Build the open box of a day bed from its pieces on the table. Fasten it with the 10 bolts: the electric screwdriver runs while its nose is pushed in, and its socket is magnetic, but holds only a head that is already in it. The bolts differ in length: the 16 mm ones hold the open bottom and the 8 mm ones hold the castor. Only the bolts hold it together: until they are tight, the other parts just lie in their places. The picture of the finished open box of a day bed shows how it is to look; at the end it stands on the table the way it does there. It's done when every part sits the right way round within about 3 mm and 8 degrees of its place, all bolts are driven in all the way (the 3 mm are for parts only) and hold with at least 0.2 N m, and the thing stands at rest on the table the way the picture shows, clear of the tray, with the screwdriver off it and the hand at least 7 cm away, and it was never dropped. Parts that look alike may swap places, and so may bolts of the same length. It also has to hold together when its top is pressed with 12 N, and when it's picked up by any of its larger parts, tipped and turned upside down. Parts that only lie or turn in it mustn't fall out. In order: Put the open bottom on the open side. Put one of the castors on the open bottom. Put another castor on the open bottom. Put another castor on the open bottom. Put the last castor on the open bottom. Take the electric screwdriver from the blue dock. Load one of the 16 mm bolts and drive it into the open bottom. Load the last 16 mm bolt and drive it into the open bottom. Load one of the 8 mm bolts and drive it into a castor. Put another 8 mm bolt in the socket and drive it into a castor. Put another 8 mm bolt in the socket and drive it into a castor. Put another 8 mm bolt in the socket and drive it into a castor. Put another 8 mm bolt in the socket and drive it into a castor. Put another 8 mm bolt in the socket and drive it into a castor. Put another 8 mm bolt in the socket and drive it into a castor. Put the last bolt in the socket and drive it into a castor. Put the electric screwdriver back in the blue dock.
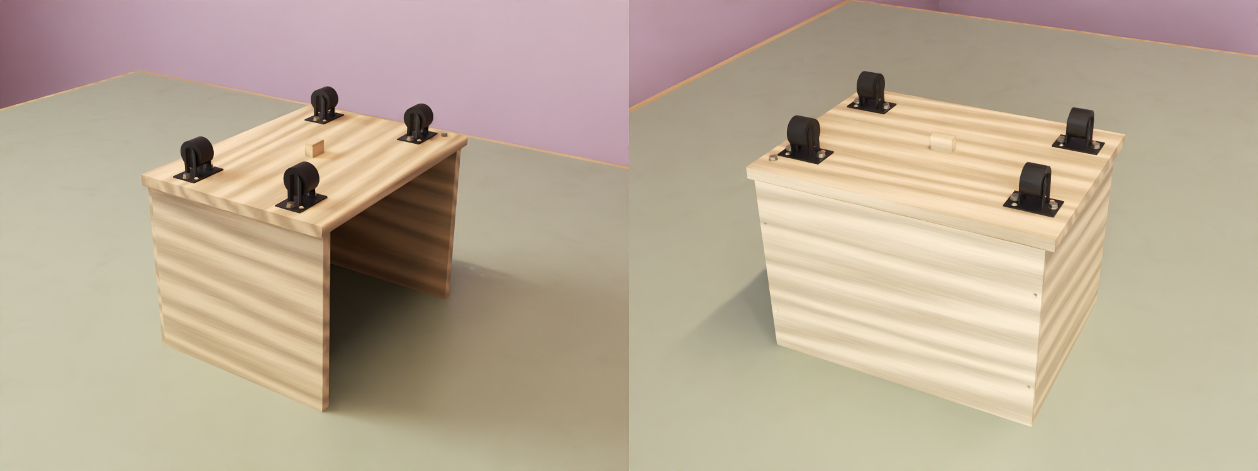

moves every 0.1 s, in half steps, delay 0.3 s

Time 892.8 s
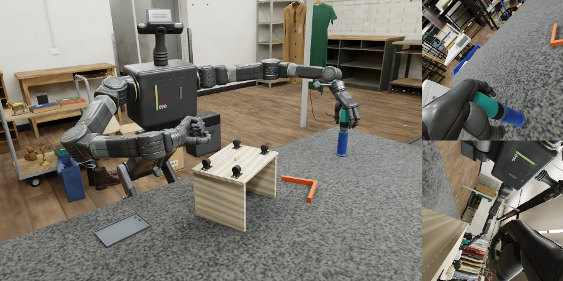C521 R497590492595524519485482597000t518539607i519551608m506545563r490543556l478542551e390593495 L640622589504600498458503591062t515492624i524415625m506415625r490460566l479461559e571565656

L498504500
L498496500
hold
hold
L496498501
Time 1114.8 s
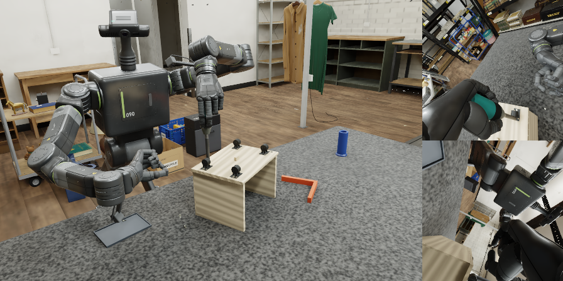C521 R462605470586519546454493589002t518535607i518560608m506544574r490540566l479539559e374599473 L495580483502600500491500600028t514479624i523437625m506436625r490457556l478458551e526540569

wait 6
L500498502
L500500502
hold
L500500502
L502502502
L502504502
L501506504
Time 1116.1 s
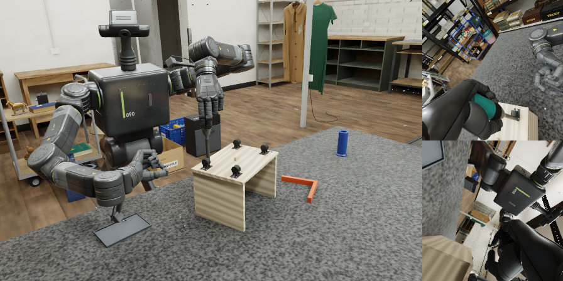C521 R462605470586519546454493589002t518535607i518560608m506544574r490540566l479539559e374599473 L495580483502600500491500600028t514479624i523437625m506436625r490457556l478458551e526541569

L499506504
L498496502
L500496502
hold
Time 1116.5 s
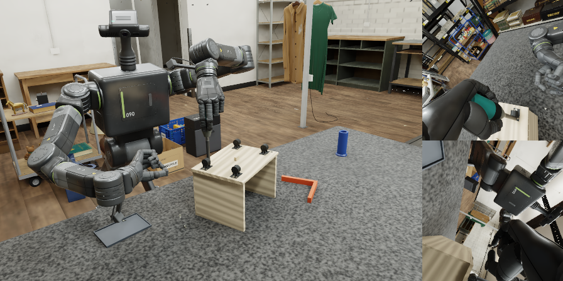C521 R462605470586519546454493589002t518535607i518560608m506544574r490540566l479539559e374599473 L496582482502600500491501600028t514479624i523437625m506436625r490457556l478458551e526541569

hold
hold
hold
hold
hold
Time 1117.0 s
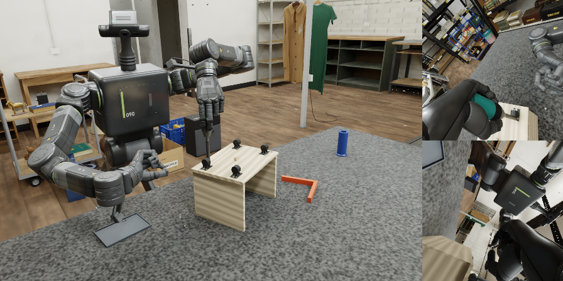C521 R462605470586519546454493589002t518535607i518560608m506544574r490540566l479539559e374599473 L496582482502600500491500600028t514479624i523437625m506436625r490457556l478458551e526542569

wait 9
L499500504
L499504504
L500506502
L500508502
hold
hold
hold
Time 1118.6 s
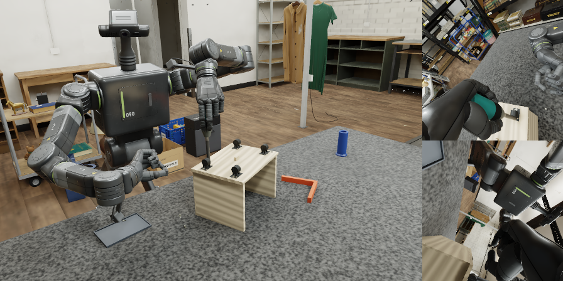C521 R462605471586519546454493589002t518535607i518560608m506544574r490540566l479539559e374599473 L496582483502600499491501600028t514479624i523437625m506436625r490457556l478458551e527542569

hold
hold
L500506502e506532490
Re502500500 L500508502
